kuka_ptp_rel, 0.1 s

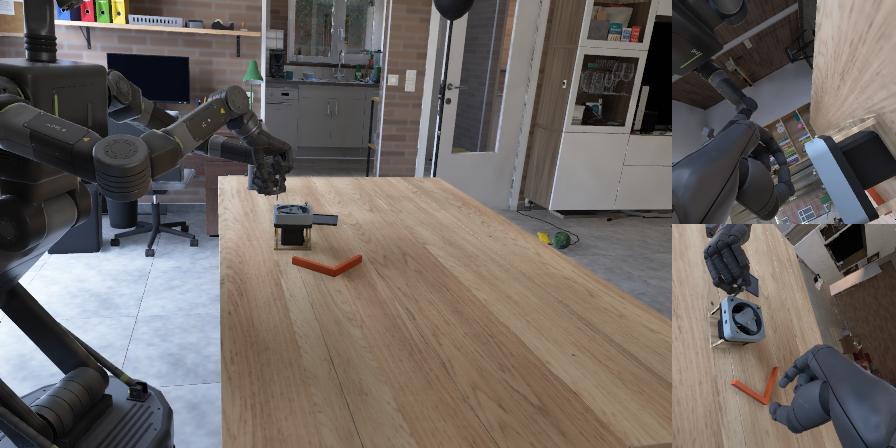R joints 77 7 -65 87 49 -76 4, 538 94 215, 28 -15 -95, 48 88 0, 11, tips 15 29 125, 15 66 125, 6 43 74, -10 40 66, -22 39 60. L joints 24 60 -26 82 -36 69 5, 491 294 140, 77 -60 -21, 61 79 -1, 0, tips 18 -40 106, 19 -54 107, 6 -45 63, -10 -43 56, -22 -42 51. Torso joints 272. Base. Camera 894 -1147 536, -15 94 -31, 98 18 5

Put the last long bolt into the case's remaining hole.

R: GRIP(11.1)
L: PTP_REL {A1 0.18, A2 0.03, A3 -0.12, A4 -0.03, A5 -0.14, A6 0.05, A7 0.22}
L: GRIP(0.4)
